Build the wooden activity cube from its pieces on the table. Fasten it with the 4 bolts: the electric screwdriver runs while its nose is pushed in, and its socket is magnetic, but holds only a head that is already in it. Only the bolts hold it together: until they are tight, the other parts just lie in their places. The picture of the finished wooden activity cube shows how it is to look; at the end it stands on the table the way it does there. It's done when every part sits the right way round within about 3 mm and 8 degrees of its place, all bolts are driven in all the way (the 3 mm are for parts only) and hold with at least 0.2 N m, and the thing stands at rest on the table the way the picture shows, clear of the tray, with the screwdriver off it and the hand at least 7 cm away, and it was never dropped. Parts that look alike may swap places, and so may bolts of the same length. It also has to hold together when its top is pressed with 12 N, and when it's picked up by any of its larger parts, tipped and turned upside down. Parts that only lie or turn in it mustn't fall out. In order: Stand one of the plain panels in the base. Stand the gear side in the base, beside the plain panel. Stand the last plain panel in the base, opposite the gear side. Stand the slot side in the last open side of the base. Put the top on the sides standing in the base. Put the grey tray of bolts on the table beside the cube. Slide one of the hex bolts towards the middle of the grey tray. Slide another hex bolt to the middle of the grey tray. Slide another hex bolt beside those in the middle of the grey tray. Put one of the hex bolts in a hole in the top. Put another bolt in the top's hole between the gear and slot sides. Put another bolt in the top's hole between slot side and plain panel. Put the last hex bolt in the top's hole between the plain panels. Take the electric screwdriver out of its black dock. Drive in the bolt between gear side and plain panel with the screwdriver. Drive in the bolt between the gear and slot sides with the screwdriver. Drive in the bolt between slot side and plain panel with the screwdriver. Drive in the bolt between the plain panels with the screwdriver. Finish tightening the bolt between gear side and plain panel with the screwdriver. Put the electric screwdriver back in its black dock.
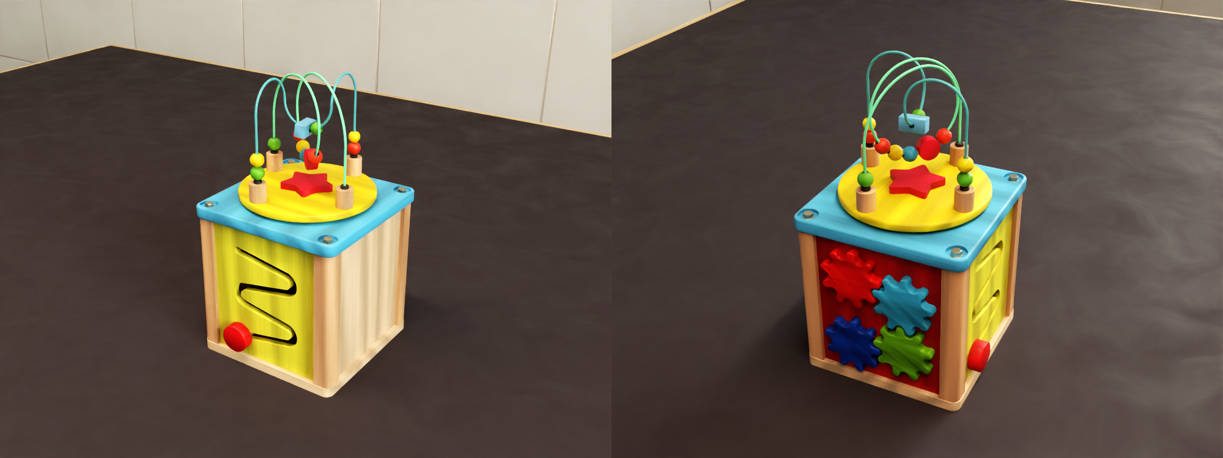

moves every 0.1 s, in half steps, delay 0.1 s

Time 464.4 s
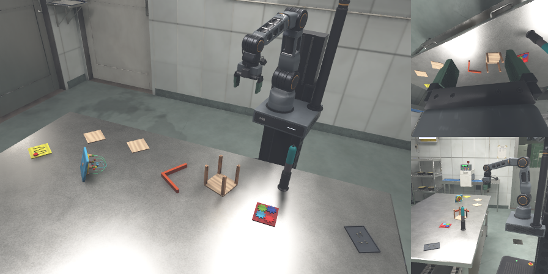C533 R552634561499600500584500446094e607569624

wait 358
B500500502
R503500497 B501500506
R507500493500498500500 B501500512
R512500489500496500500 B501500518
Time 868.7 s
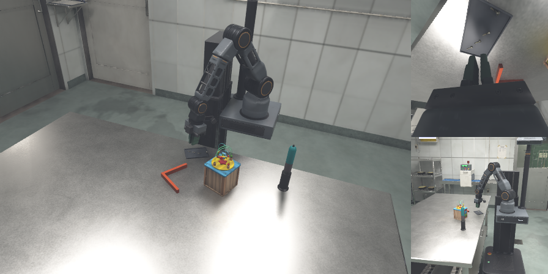C533 R496701550492600494564501423008e540582582

R527494502499536501500
R528498501499536501500
R527500502500536500500
R524504502499536501500
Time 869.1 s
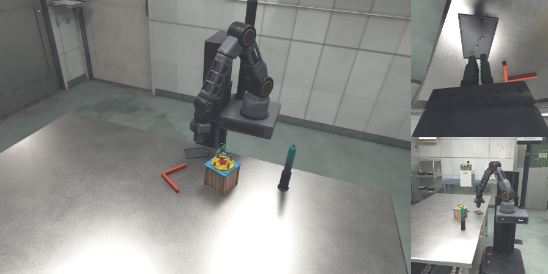C533 R502700550490599496539501408008e543580582

R524510502499536501500
R521516502499536501500
R517520503500536500500
R513528502500532500500
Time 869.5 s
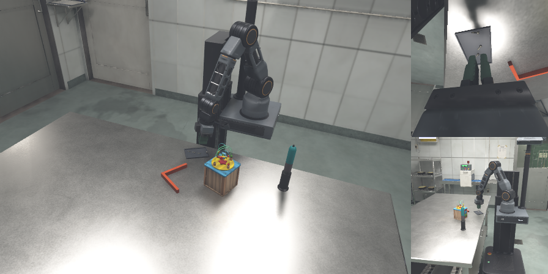C533 R506703551488599498513500401008e544580580

R511540500499526501500
R507544499499516501500
R500538500
R497524500500502500500
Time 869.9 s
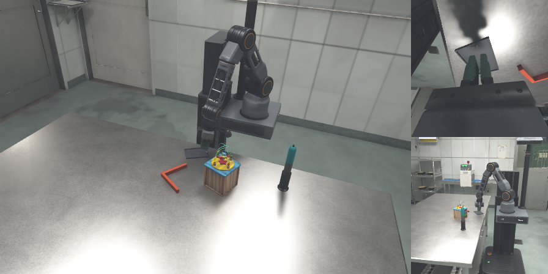C533 R508710551487599499500499400008e540585575

R500510500
hold
R500500500
hold
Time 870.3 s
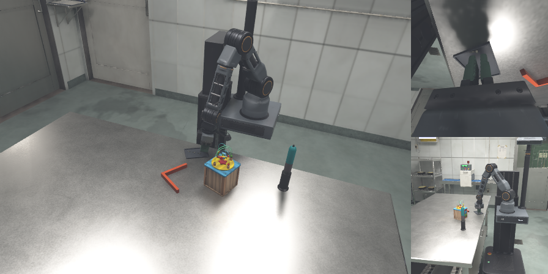C533 R508713551488599500500499400008e539585574

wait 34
R501502501500498500500
R501504501500494500500
R500506500500492500500
R499506501500492500500
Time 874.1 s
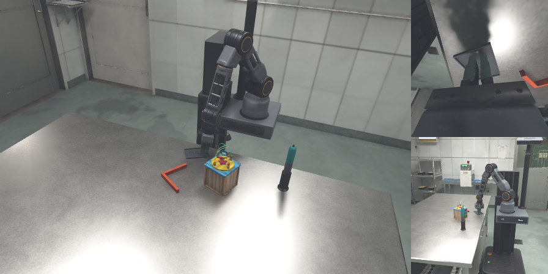C533 R508713551488599499503499400008e539586574

R500506500500494500500
R500506500500494500500
R501506499501494501500
R500506500501494501500
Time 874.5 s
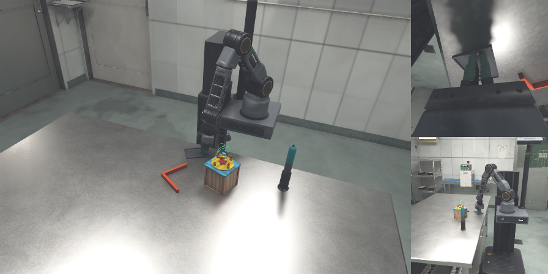C533 R508715551487599499508500400008e538587573

R500506500500496500500
R500506500
R500506500
hold
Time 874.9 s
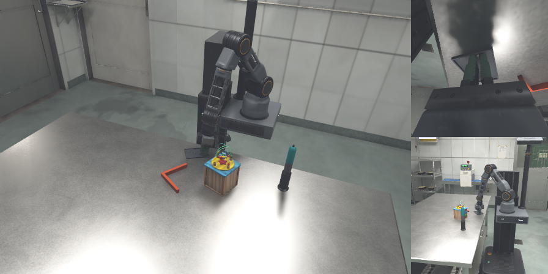C533 R508716551487599499510500400008e537587573

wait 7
R500502500500500500492
hold
hold
hold
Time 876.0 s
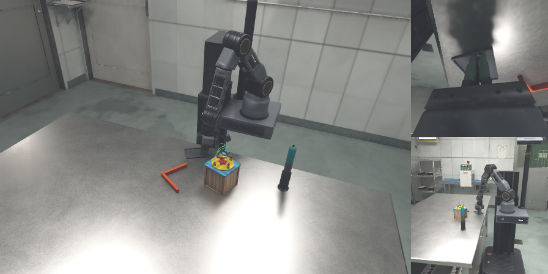C533 R508716551487599499510500400002e537587573

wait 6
R500500500
R499494501500502500500
R499488504500506500500
R494490508500512500500
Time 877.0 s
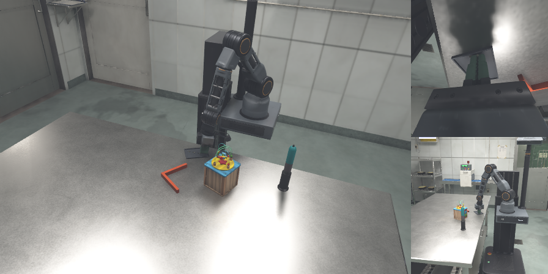C533 R508714551487599499507500400002e538587574

R490496510500518500500
R488500511500522500500
R491500511500524500500
R490500513500522500500
